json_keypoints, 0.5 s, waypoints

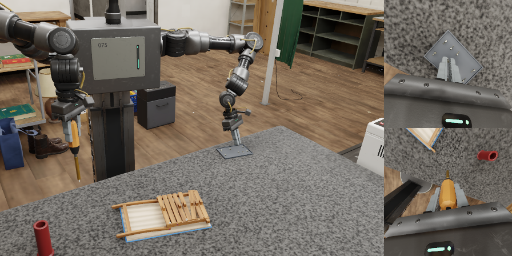R 500 -234 302, 1 0 -100, 73 -68 0, 31. L 289 506 44, 32 19 -93, 52 -86 0, 6. Base. Camera 1533 -307 829, -81 38 -44, 40 92 5
{"right": {"points": [499.2, -234.3, 422.5, 481.0, -217.0, 302.4, 518.5, -251.8, 302.6]}, "left": {"points": [251.1, 483.2, 155.5, 296.0, 495.2, 44.1, 282.6, 517.5, 44.2]}, "base": [0.0, 0.0, 0.000]}

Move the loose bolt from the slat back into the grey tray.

{"right": {"points": [499.5, -234.5, 423.1, 492.9, -227.8, 303.1, 507.5, -241.4, 303.2]}, "left": {"points": [246.4, 483.9, 135.3, 295.6, 500.6, 26.5, 283.2, 520.8, 26.6]}}
